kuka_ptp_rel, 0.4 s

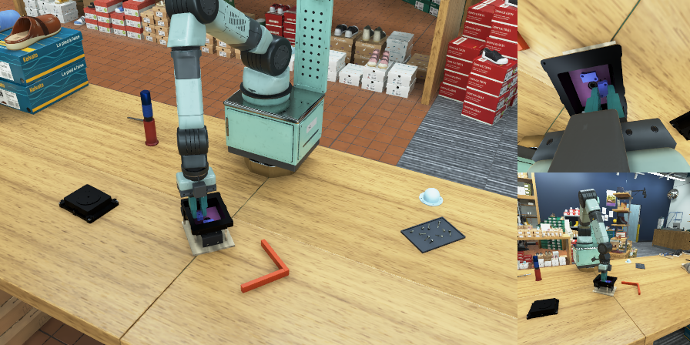R joints 11 48 18 115 -37 23 -12, 429 -6 86, 0 0 -100, 74 -67 0, 16. Camera 1320 670 973, -72 -40 -57, -48 88 0

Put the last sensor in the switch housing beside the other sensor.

PTP_REL {A1 -0.94, A2 1.39, A3 -1.04, A4 -0.52, A5 -0.49, A6 -1.11, A7 0.59}
GRIP(0.0)
